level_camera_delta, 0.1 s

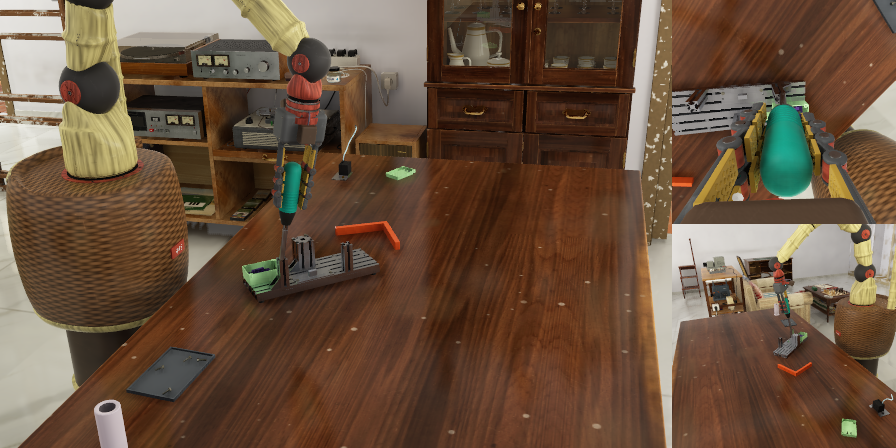R -117 578 1510, -19 98 2, -89 -17 -42, 36. Base. Camera 809, -2 39 92, 100 4 0

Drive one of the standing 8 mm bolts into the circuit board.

R499500500499500499464
